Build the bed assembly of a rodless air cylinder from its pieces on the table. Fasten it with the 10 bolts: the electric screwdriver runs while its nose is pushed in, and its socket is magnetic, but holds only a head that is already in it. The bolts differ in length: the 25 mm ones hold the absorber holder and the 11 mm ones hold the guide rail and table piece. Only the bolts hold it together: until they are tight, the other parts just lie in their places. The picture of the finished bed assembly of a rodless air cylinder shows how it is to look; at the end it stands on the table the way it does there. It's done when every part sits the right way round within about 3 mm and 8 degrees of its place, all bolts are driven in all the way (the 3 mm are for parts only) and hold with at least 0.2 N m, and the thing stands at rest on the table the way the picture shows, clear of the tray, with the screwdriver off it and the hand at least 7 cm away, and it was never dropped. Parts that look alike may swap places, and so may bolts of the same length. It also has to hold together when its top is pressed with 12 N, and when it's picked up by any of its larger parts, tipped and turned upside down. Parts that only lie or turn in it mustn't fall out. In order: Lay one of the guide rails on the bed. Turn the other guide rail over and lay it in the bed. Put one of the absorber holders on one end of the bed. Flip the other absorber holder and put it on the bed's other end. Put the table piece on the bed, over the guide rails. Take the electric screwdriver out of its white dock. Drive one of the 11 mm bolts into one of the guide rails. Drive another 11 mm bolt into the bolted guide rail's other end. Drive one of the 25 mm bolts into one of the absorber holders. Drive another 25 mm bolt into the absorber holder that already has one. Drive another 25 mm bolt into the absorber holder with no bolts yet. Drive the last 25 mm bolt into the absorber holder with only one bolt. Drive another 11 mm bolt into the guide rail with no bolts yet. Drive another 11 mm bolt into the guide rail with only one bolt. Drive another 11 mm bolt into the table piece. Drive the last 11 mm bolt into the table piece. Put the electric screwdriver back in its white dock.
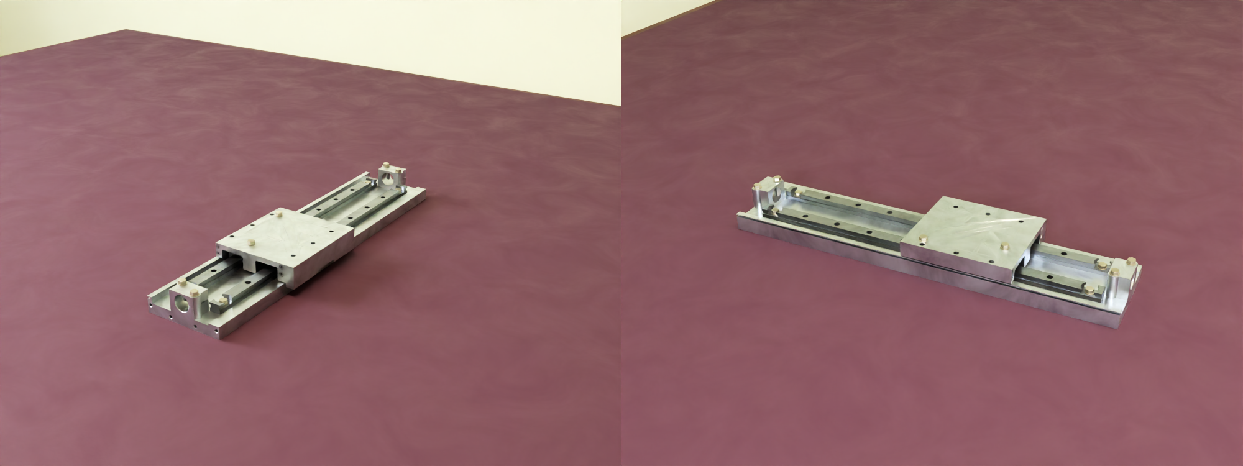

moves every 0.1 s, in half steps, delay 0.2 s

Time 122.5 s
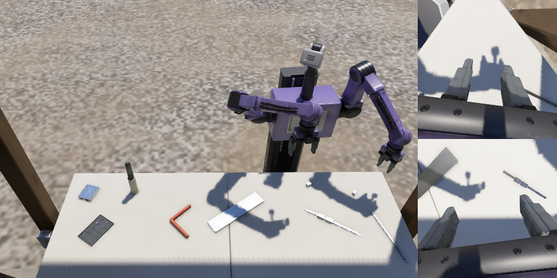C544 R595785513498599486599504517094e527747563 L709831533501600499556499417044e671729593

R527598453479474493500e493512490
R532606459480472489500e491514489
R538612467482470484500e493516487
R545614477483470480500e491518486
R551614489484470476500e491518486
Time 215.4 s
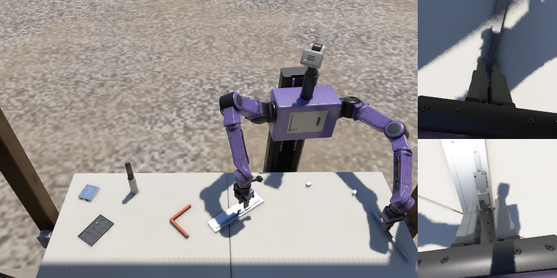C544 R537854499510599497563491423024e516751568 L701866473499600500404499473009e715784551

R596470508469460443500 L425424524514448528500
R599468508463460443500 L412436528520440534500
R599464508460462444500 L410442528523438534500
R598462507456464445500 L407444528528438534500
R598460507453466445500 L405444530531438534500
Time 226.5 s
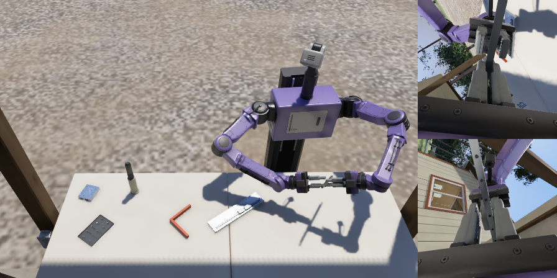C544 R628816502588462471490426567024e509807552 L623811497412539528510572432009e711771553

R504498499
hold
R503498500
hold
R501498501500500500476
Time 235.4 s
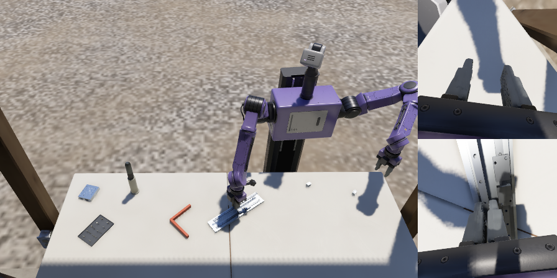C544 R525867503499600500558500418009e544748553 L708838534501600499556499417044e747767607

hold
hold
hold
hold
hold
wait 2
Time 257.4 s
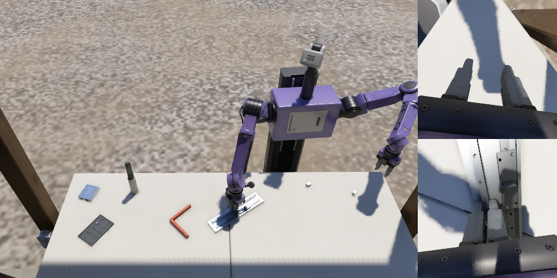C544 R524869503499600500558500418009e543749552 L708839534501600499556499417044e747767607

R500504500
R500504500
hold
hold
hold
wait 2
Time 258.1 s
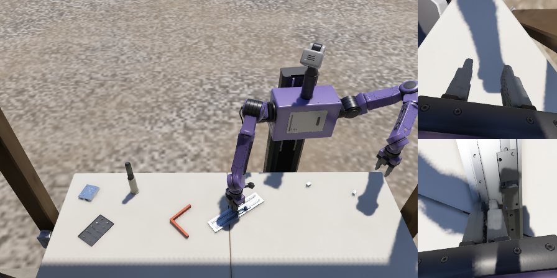C544 R524870503499600500558500418009e543749552 L709838534501600499556499417044e747767607

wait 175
R500504500500500500514
R500504500500500500508
hold
hold
R500492500
R499474501
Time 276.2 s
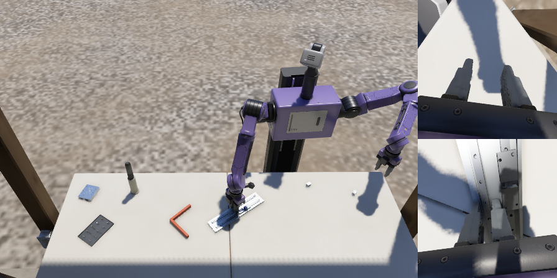C544 R524870503499600500558500418017e543750552 L709838534501600499556499417044e747767607

R506446503500494500500
R518416507500484500500
R538414513500466500513
R558436521500448500500
R572466527500432500500
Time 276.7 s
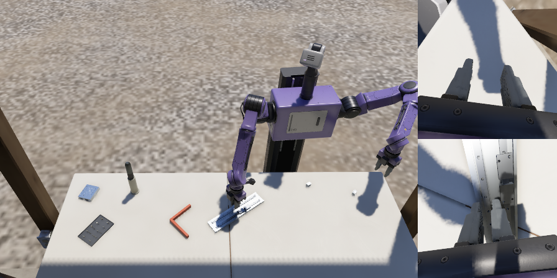C544 R526859504499600499563500423025e545743558 L708838534501600499556499417044e747767607

R579486531500424500500
R582492531500422500500
R583492532500422500500
R583492532500422500500
R585492534503422500500
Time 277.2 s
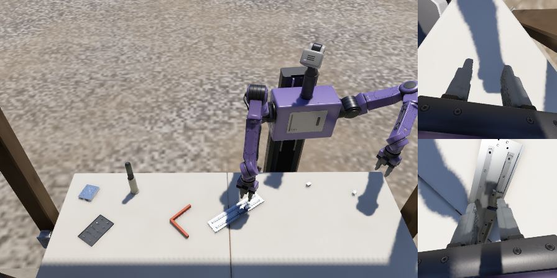C544 R541855510499600498593500463030e548737565 L708838534501600499556499417044e747767607

R583492532501422499500
R585494531501422499500
R583494530501422499500
R585494531500422500500
R583492532500422500500
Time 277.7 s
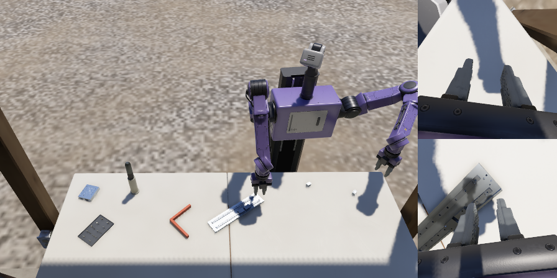C544 R558853516500600499599501517030e550734570 L708838534501600499556499417044e747767607

R585492534500422500500
R585492534501422499500
R585492534501422499500
R585492534501422499500
R583492532501422499500
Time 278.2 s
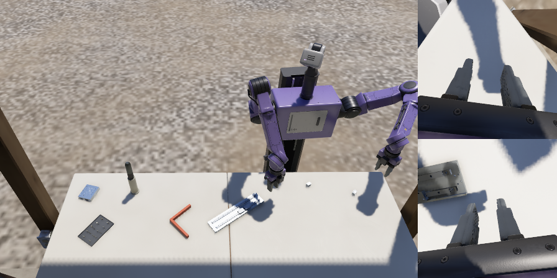C544 R575852522500600499575501566030e551733571 L709838534501600499556499417044e747767607

R583492532500422500500
R582492531500422500500
R583494532501422499500
R583494532501422499500
R585494531501422499500
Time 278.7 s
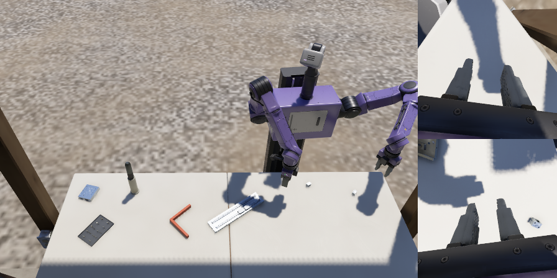C544 R591850529500600499530501595030e553733570 L709838534501600499556499417044e747767607

R582494531501422499500
R585494531501422499500
R586498532501422499500e520522466
R588514534499432499500
R588540534499448499500
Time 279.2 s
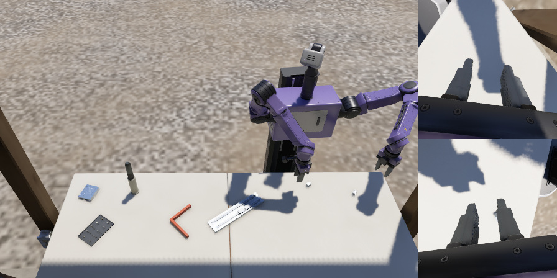C544 R609849535501600500476500597030e556736565 L709838534501600499556499417044e747767607

R576556531499468499500
R562558525501484499500
R541544515
R520526508
hold
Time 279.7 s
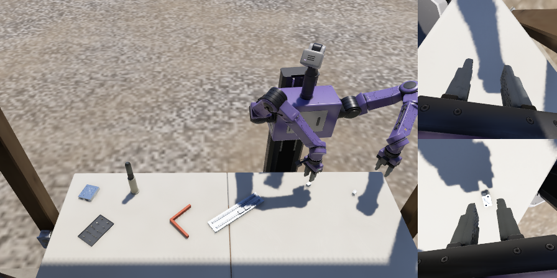C544 R624858540501600501453500588030e569742559 L709839534501600499556499417044e747767607

hold
hold
hold
hold
R500500500
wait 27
R500504500
R500524497
R500546497500498500500
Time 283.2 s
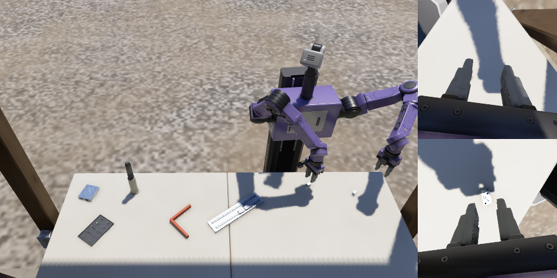C544 R624859541501600501453500588030e570743558 L709839534501600499556499417044e747767607

R500554497
R500548500
R500532500
R499522501
R499514499
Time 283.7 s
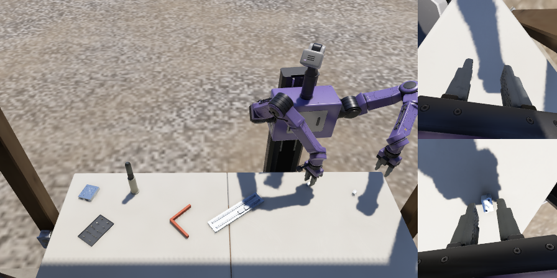C544 R625867540501600501452500588030e575747555 L709839534501600499556499417044e747767607

hold
R500506500
hold
hold
hold
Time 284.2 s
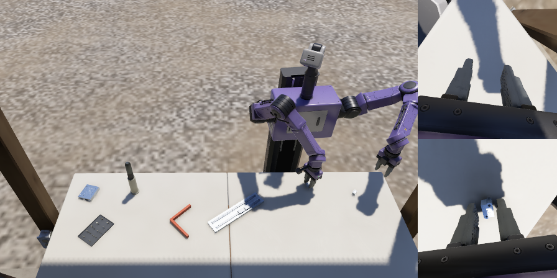C544 R624870540501600501452500588030e576747555 L709839534501600499556499417044e747767607

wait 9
R500498500500500500470
hold
hold
R500500500
hold
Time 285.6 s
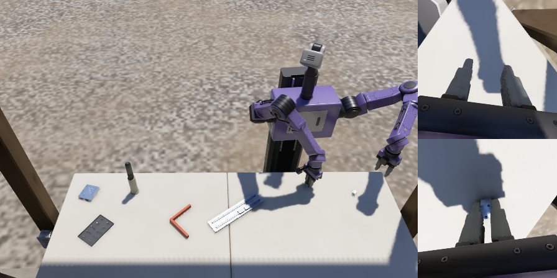C544 R625870540501600501452500588016e576747555 L709839534501600499556499417044e747767607

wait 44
L500500500500500500486
R500488500 L490504499500496500500e501504490
R497468500 L476512493500490500500e500504477
R489442497500492500500 L453526487500482500500e496504456
R475422492500482500500 L431538482500474500500e481490436
R450426485500464500500 L412552478500468500500
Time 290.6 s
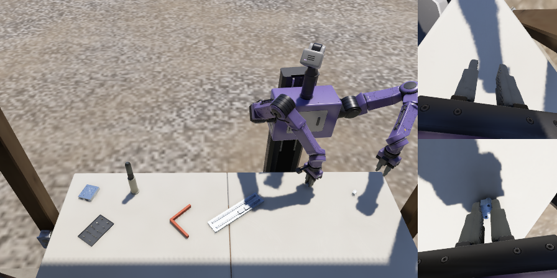C544 R624867540501600501452500588016e574745556 L707840533501600499559499419030e747768604

R426446478500446500500 L404562475500468500500
R407470475501432501500 L405570476499474501500
R398486472501424501500e370522486 L415574478499482501500
R395494472501422501500 L432570483
R395496472500422500500 L450556487
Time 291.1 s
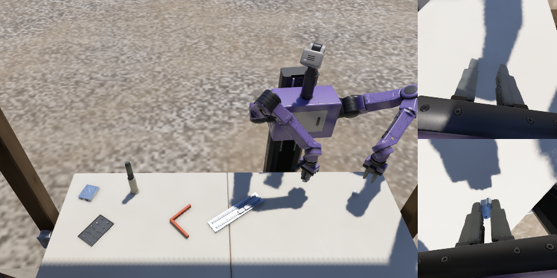C544 R613856536502600501428501569016e552743556 L690851529502600500573499432030e738761586

R394496470500422500500 L467538493
R394494470500420500500
R394494470500420500500 L493508499
R394496470499420501500
R392496469499422501500
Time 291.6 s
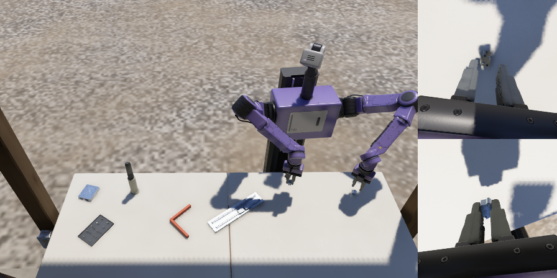C544 R592854530502600502402501521016e526752558 L682860527501600500575499434030e733761577

R392498469500422503500
R392500469501422501500e405570550
R392504469501422501500
R404520475500434500500
R421544478499452501500
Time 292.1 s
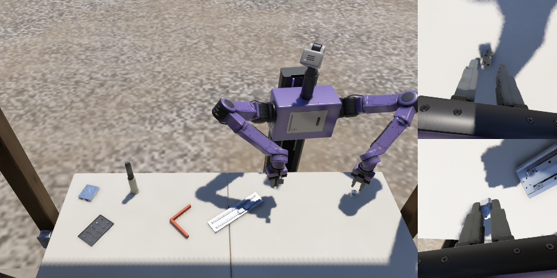C544 R571854525501600502406501467016e505765568 L681860527501600500575499434030e733761577

R443558486500472503500
R463562489500486503500
R480546494
R489528497
hold
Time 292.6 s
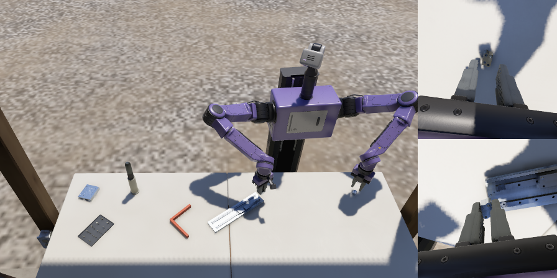C544 R558862521500600502418501443016e499774570 L681860527501600500575499434030e733761577

hold
hold
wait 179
R500502500
R501506499
R501508499499500501500
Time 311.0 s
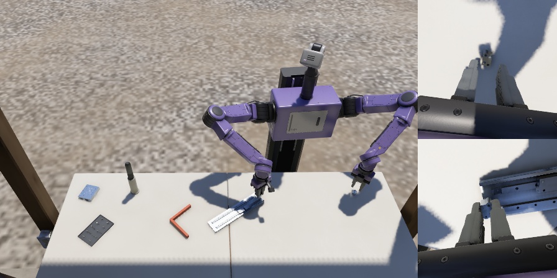C544 R557865521500600502418501442016e499774570 L681860527501600500575499434030e733761577

R501510499
R499510499
R499510499
hold
R497506500
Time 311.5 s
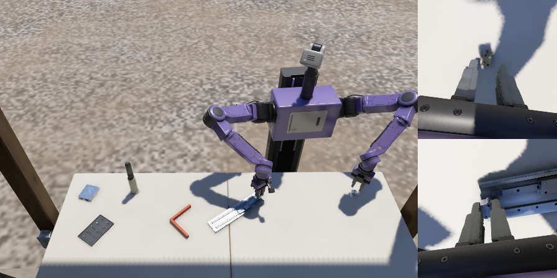C544 R557867520499600501418500442016e499774569 L682860527501600500575499434030e733761577

hold
R499504501
R500504500
R500506500
hold
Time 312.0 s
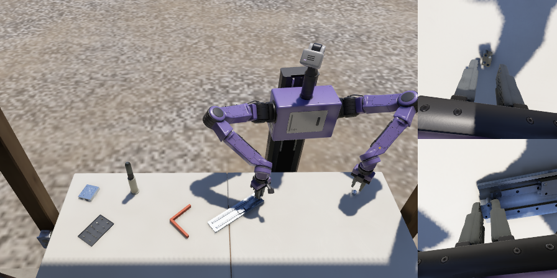C544 R557868520499600501418500442016e499775569 L681860527501600500575499434030e733761577

hold
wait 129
R500504500500500500514 L500506500
R500504500500500500508 L500530500
R500502500 L500550500501502501500
L500554500
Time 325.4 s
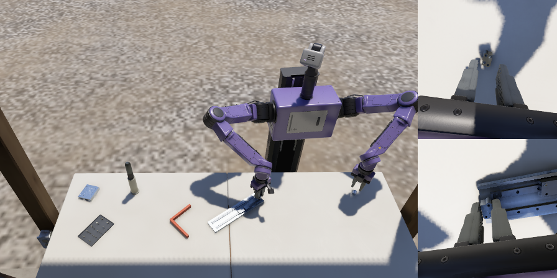C544 R557868520499600501418500442028e499775569 L681861527501600500575499434030e733761577

L500542500
L500528500
R500494500 L500518500
R500482500 L500514500
R500464500e493496513
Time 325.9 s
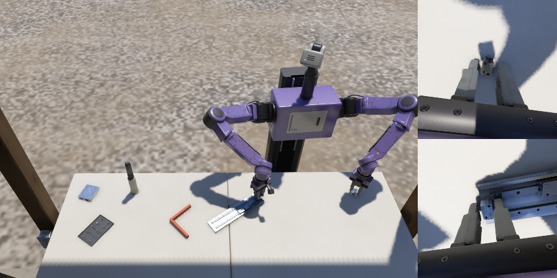C544 R557868520499600501418500442024e499775569 L681869527500600500575500433030e731764573

R501442501 L500506500e501504499
R501430501
R501434501
R500448500
R500470500
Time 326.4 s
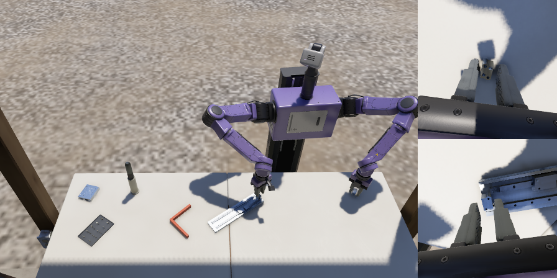C544 R557859520499600501418500442024e498773573 L681871527501600500575500433030e731765572

hold
hold
hold
hold
hold
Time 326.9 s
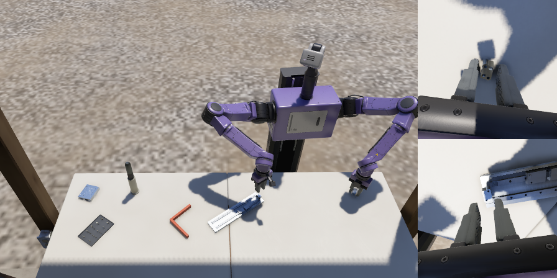C544 R557854520499600501418500442024e498772574 L681871527500600500575500433030e731765572

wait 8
L500500500500500500470
hold
hold
L500500500
hold
hold
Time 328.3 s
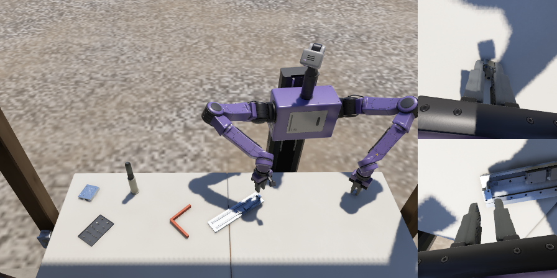C544 R557854520499600501418500442024e498772574 L681871527500600500575500433016e731765572

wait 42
R500498500501502499506 L500496500
R504494496503510492500 L500478500
R508486491504518482500 L497456500
R517476483506532469500 L487430496499506507500
R521468479508542458500 L470414490499512516500e520490534
R527462473513552450500 L442416482496524530500
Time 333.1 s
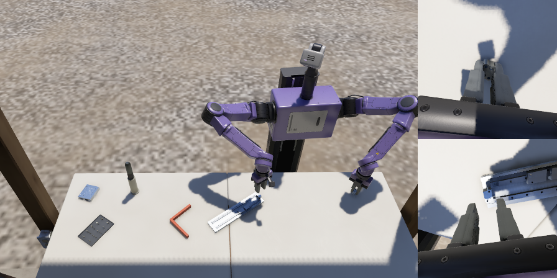C544 R558853520505600502415505447030e496774576 L681867526500600500575500433016e732763575

R530458473517554446500 L415426475493534541500
R531456472523554446500 L395440469489542551500
R530456470525552446500 L385446465483546557500
R528454472531550446500 L384448466480546559500e521558484
R528454472534548446500 L385448465476544561500
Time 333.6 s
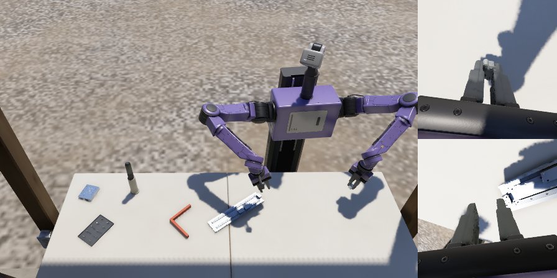C544 R563845514539592505410539481030e492780580 L667852522477597498559512420016e736766577

R527452473539546446500 L387448466472542559500
R527452473541544448500 L387448463469540559500
R525450472545540446500 L387446463465538558500
R524448470547538448500 L385446462461534559500
R523448472549534448500 L387444463458532559500
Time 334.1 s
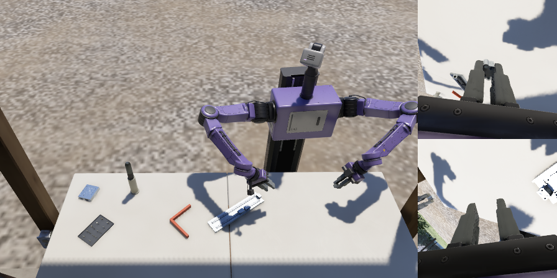C544 R568835509572569507431569523030e492783579 L644841515440580496526514404016e737777572

R523448472552530448500 L388444465456528558500e484586459
R521446473555524448500e510510473 L391442465453526558500
R520446472556522446500 L392442463453522558500
R520446472558516448500 L392442463451518558500
R525448472558514448500 L394442465449514557500
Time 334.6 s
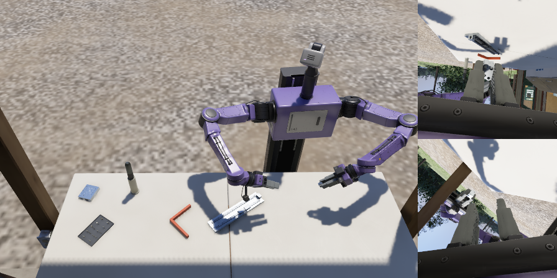C544 R573825503593536508466572560030e493784575 L621829508413549493502490401016e734793563

R544454476551508455500 L397444468449510557500
R564464484542504463500 L407448469453506552500
R572476493527502476500 L426458475462502544500
R565490500 L449468480472500531500
R544496504 L470482490483498520500
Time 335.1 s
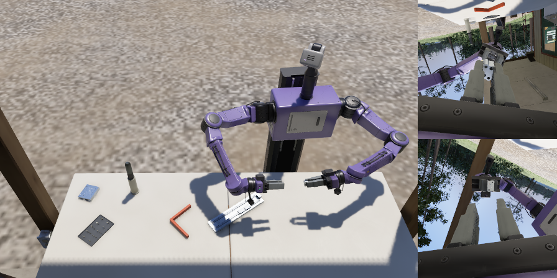C544 R580816498600502508492552585030e498785567 L600818502401512492502458409016e722815556

L484490496
R508500503500500500500
R501500501
R500500500
hold
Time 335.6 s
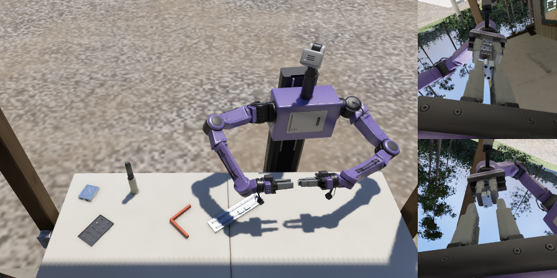C544 R588815498600499508494549587030e499784565 L595815500400499491508450414016e717821555

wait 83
R506500500
R513498501501502501500
R524498501
R533498501
R535500501
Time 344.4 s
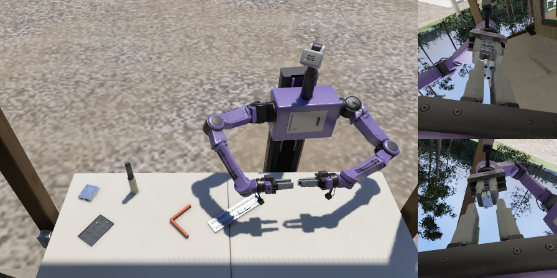C544 R589815498600499507494549587030e499784565 L595815500400500491508450414016e717821555

R531500503
R523502503
R516500501
R510500501
R507500501
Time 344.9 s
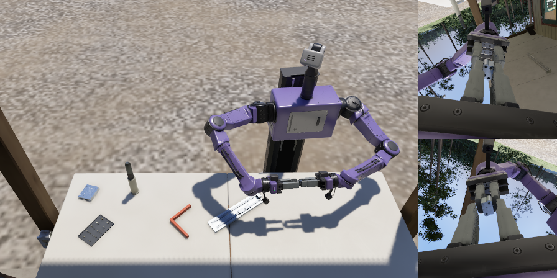C544 R594815499600499507494549587030e500783563 L595815500400499491508450414016e717821555

R504500501
hold
hold
R501500501499500501471
hold
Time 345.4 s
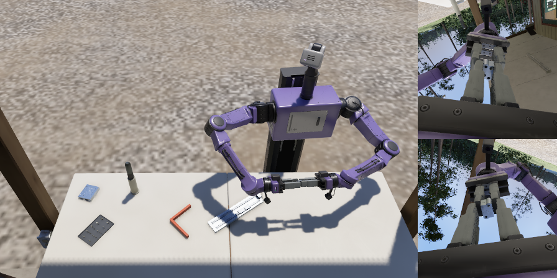C544 R596815499600499507494549587030e501783563 L595815500400499491508450414016e717821555

hold
R500500500500500500500
hold
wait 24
L500500500500500500514
hold
